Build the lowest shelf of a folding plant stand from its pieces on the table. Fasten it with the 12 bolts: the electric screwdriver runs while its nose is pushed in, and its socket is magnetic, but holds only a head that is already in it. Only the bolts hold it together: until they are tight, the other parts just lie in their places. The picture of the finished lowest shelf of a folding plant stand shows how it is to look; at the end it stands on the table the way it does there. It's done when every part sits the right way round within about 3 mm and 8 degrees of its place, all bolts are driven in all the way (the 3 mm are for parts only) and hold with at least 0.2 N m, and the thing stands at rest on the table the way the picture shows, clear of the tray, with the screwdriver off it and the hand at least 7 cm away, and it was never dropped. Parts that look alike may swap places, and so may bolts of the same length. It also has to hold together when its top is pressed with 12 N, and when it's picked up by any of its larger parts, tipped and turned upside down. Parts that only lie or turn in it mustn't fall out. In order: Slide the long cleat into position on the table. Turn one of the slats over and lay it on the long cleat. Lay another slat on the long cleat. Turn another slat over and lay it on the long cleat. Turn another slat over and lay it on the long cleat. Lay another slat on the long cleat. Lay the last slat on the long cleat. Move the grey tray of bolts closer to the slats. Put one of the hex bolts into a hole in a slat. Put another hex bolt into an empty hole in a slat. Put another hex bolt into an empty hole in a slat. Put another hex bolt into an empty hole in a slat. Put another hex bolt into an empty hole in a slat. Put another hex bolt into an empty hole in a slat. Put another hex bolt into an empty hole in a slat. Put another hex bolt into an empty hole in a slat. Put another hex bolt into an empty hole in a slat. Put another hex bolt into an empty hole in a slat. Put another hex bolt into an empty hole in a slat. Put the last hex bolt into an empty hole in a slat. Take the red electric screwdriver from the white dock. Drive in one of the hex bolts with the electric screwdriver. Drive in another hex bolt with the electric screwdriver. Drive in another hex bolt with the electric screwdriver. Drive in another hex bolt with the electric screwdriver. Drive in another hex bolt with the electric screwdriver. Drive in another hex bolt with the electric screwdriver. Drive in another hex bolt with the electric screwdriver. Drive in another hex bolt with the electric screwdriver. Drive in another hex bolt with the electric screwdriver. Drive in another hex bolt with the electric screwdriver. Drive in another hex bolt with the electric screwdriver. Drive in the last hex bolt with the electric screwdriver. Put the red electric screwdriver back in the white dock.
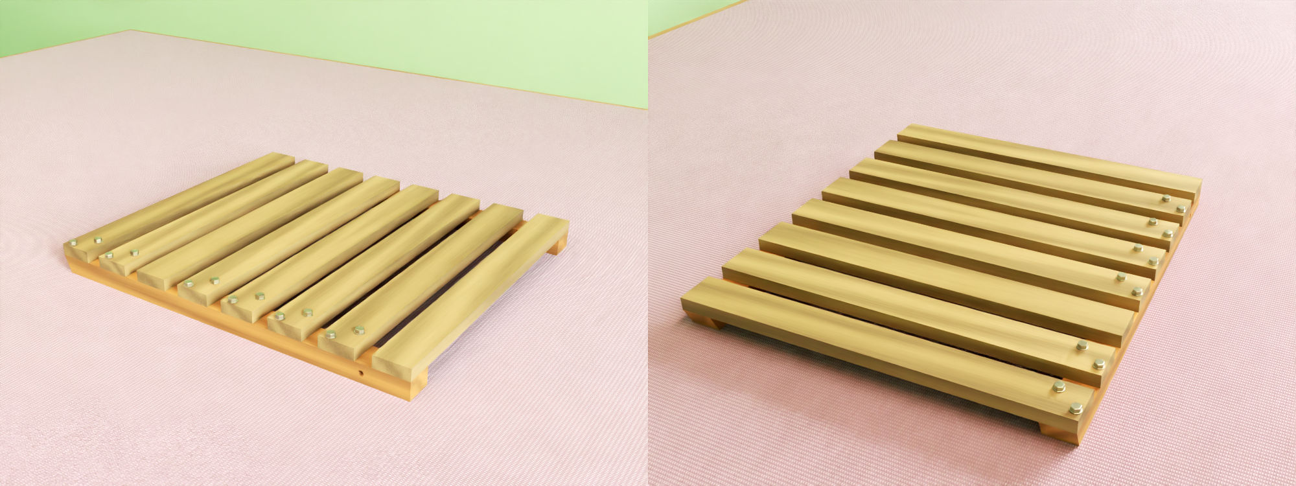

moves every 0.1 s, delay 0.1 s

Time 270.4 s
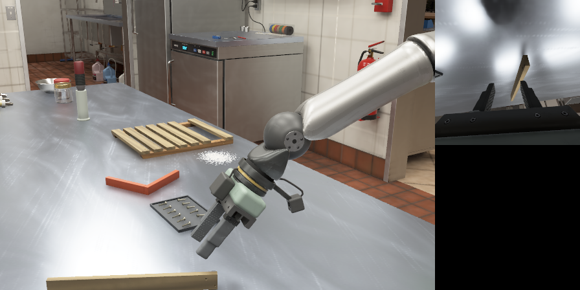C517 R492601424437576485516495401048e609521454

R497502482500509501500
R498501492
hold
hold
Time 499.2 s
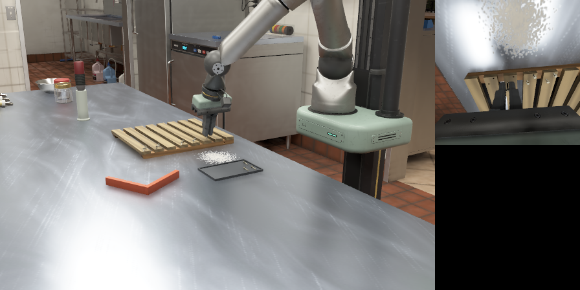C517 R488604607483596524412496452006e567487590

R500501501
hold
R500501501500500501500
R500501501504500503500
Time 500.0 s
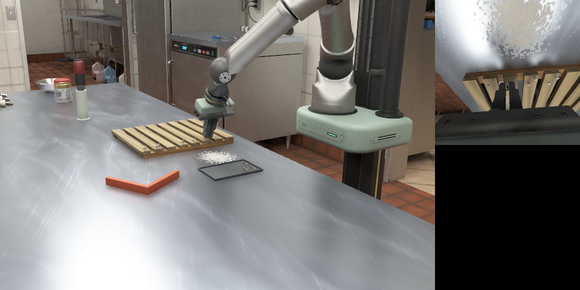C517 R488606607474589537413495451006e573494582

hold
hold
R500500500500500500500
hold
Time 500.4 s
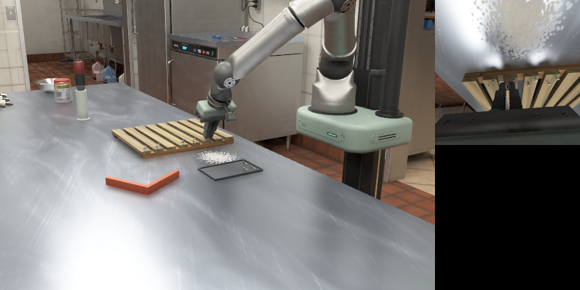C517 R489606607472587541413495451006e577498577

hold
hold
hold
hold
hold
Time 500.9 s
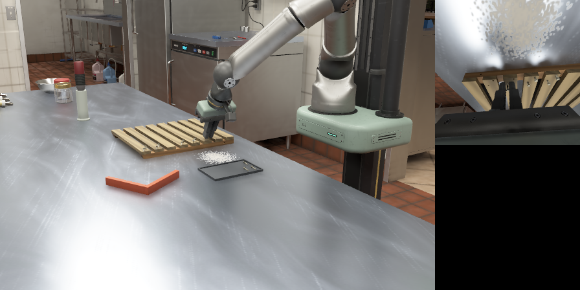C517 R488606607472587541413495451006e577498577

hold
R500500500500500500515
R500500500500500500508
hold
hold
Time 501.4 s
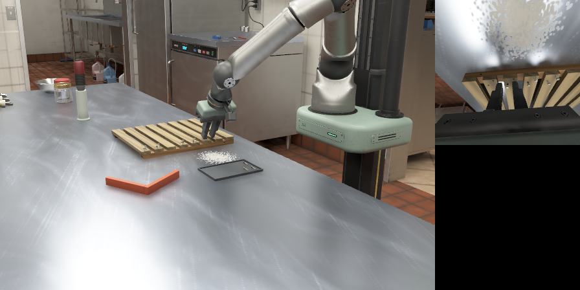C517 R488606607472587541413495451014e577498577

hold
R500493500
R500485500
R503485493495500497500
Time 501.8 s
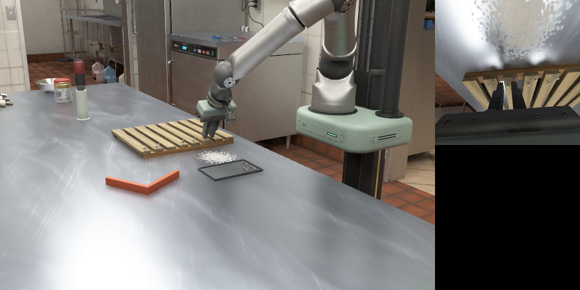C517 R488605607472587541413495451014e577498577

R507490485490500494500e496478519
R509495481487499492500
R510501478485499491500
R509504479485499491500
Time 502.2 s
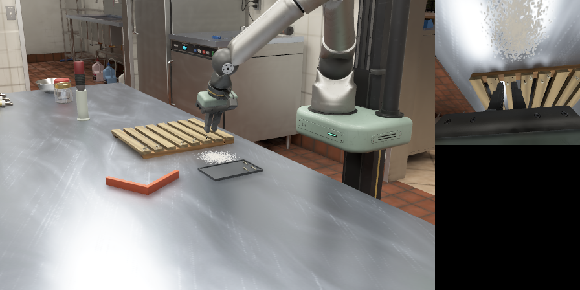C517 R491600601478593530413496451014e576489585

R510504479485499491500
R510503478485499491500
R510503478485499491500
R510503479485500491500
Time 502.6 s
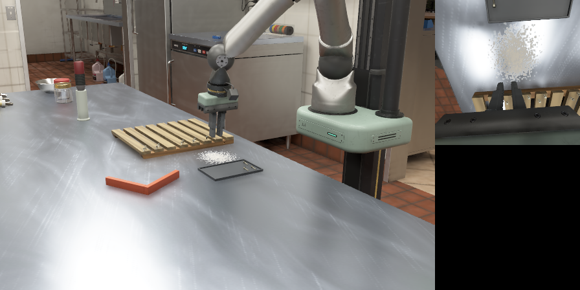C517 R496601592491599507413496451014e569482595

R510502481485500490500
R510501481484499490500
R509501480484499491500
R509501479485499491500
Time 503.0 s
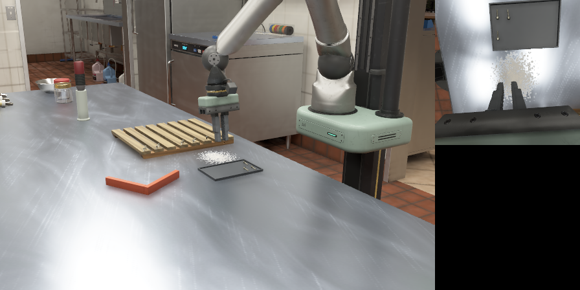C517 R500601582506599485413497450014e561480603

R510501479485499490500
R510500480485499490500e484506506
R509499481485500491500
R509500480485499491500
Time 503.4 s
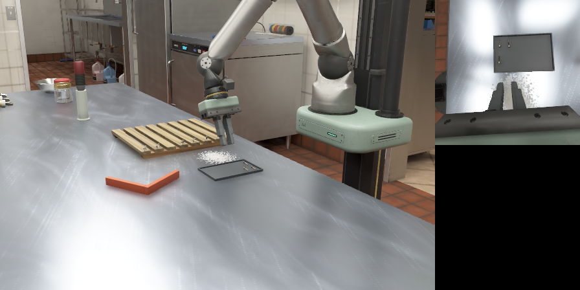C517 R504601574518592466414498450014e553481607

R509502481485499490500
R509506481486499490500
R509509482486500491500
R507510485489500493500
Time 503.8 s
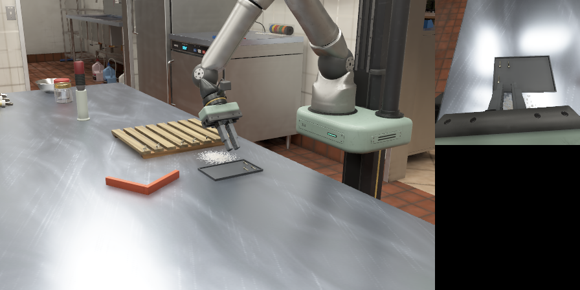C517 R509601565533577445414500449014e544486609

R504508489492500495500
R502505494495500497500
hold
R500500500
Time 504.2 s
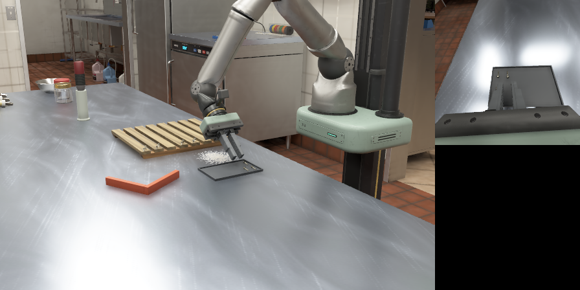C517 R511605560539566436414500449014e538492609

hold
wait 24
R501500499
R504501494
R508503488500499499500
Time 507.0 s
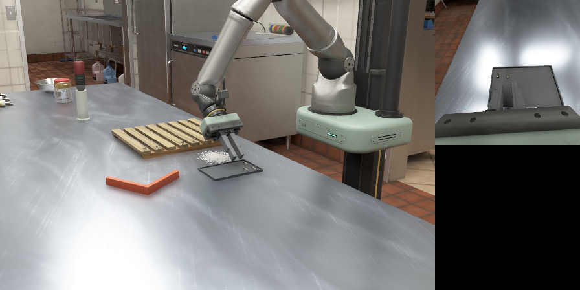C517 R511605560539566435414500449014e538492609

R509504486
R509504487
R507505490
R505507493
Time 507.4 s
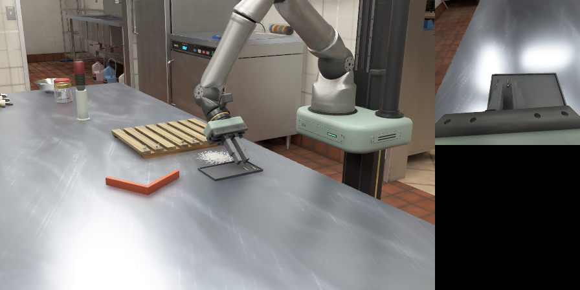C517 R515606554540566436415501448014e539493606

R503507496
R502506498
R500503499
R500502499500500501486
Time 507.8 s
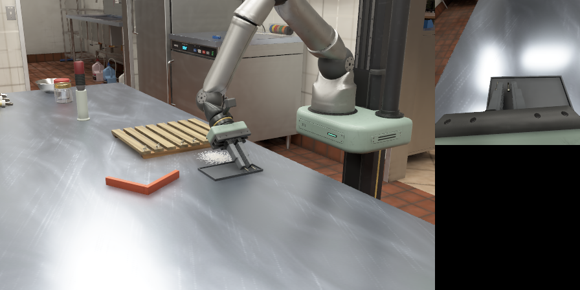C517 R516609552540565436415501448014e538495605

hold
hold
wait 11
R500501500
R500494501501500500500e506495498
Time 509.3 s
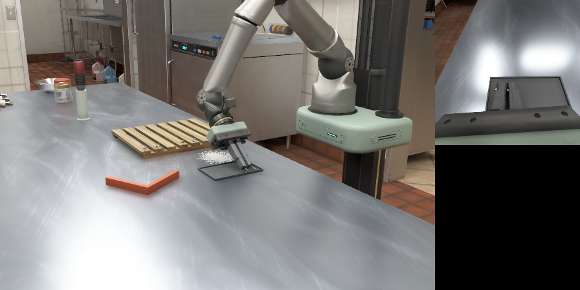C517 R516609552539565435415500448006e538495605

R499485503502500501500
R494479512507500504500
R486479523512501508500
R484484528515501510500
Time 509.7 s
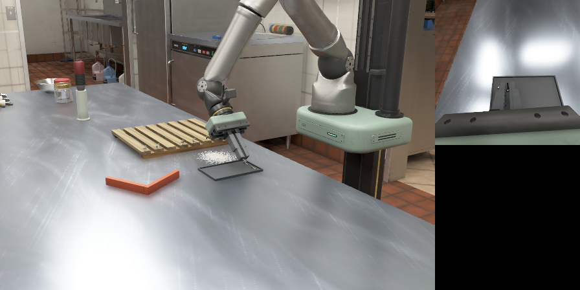C517 R514602556536572440414500448006e543490606

R484490529516501510500
R484494529516501510500
R485497529516501510500
R485499528516501510500
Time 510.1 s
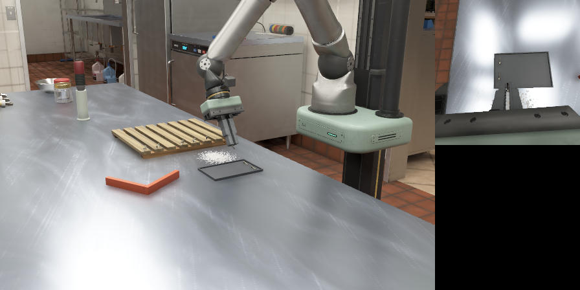C517 R507598568523588459413499450006e552481608

R484499528516501510500
R483500528516501511500
R483501528517501511500e516501486
R483500528517501510500
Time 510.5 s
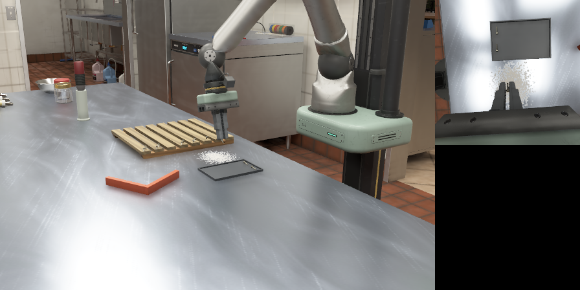C517 R500598581507598481413497451006e559479606

R483500528517501510500
R484500529517501510500
R486500528516501509500
R486501526515501509500
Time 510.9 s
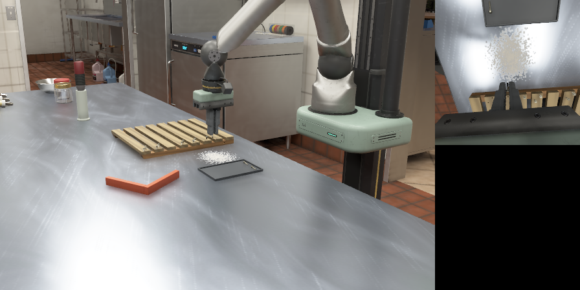C517 R492599593492600506413496451006e565481599

R488503523514501508500
R492506515510501505500
R496510508505500503500
R498508504
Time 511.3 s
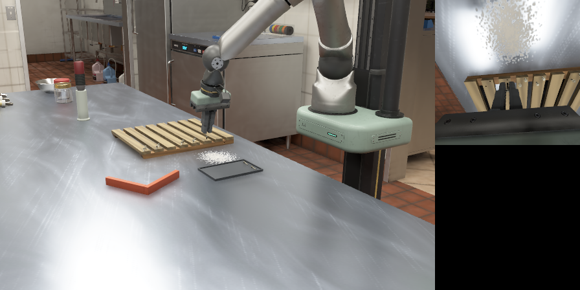C517 R488601602483596523412496452006e568486591

hold
hold
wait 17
R500501500
R500502500
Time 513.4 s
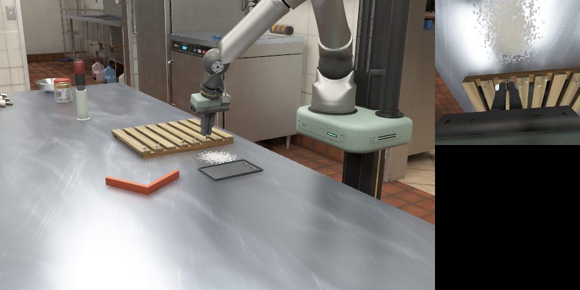C517 R487602602482596523413495452006e567487590

R501504500
R501504500
R501504500
R500503501
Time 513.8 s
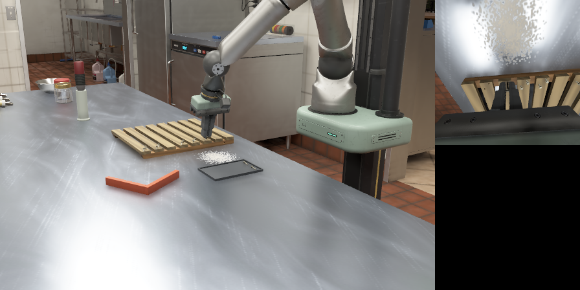C517 R488604602482596523413495452006e567488590

R500502501
R500501500
R499501500
hold
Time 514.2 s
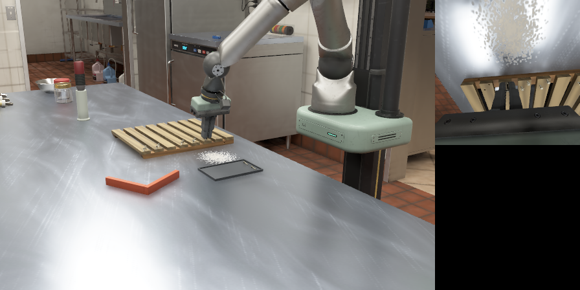C517 R488605603482596523413495452006e567488590

R500501500501500500500
R501501500505500503500
R501501500510500506500
R501502500513500507500
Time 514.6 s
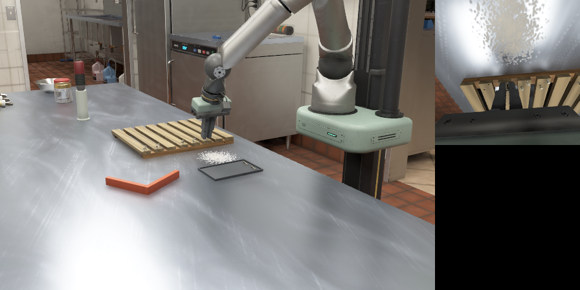C517 R487605603479594528413495451006e568489588

R501502499513501507500
R501502500508500504500
R500502500503500501500
hold
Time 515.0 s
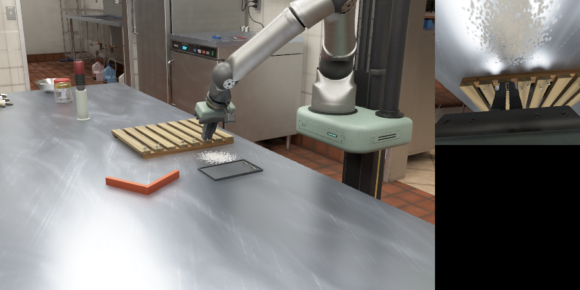C517 R488606603472587541413495451006e577499577

hold
hold
hold
hold
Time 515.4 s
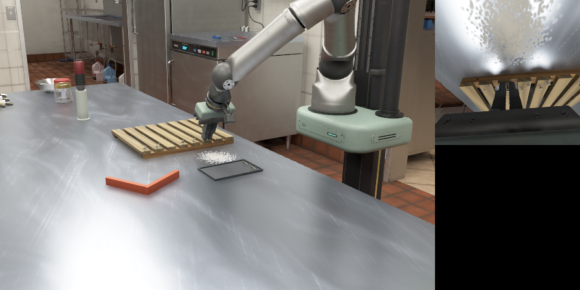C517 R488606603472587541413495451006e577499576

hold
hold
hold
hold
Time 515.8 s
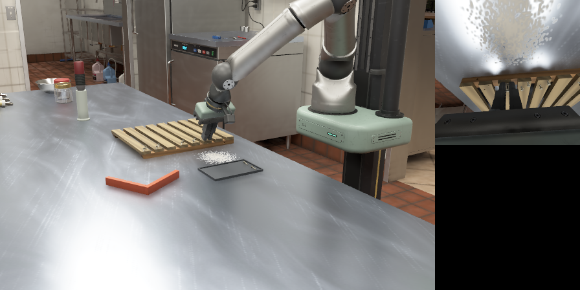C517 R488606603472587541413495451006e577499577

hold
hold
hold
hold
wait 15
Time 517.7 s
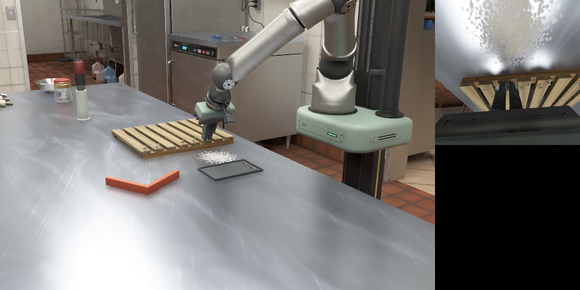C517 R488606603472587541413495451006e577499576

hold
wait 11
R500500500500500500514
R500500500500500500508
hold
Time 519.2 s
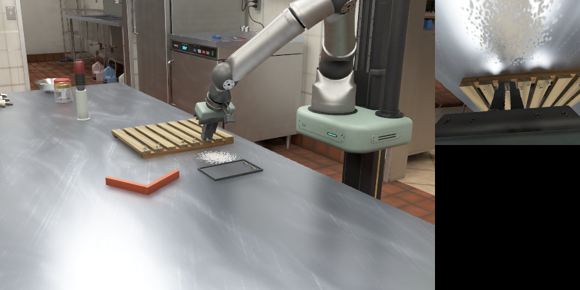C517 R488606603472587541413495451020e577499576

hold
hold
hold
R501497500
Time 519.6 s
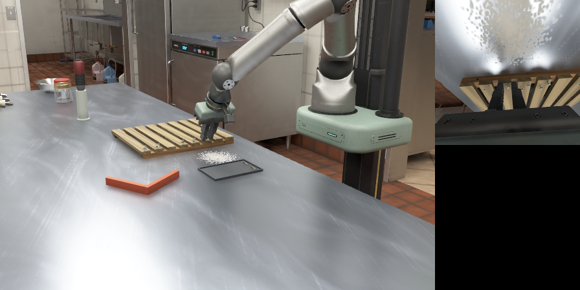C517 R488606603472587541413495451014e577499576

R501489501
R502485498498500499500
R506487491493500496500
R510493484488500493500
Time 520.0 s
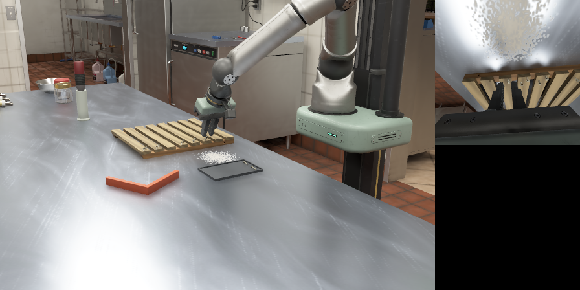C517 R488602602473587540413495451014e578496578

R512498482485500492500
R512501482485500491500e487481524
R512502482485500491500
R512504481485500491500
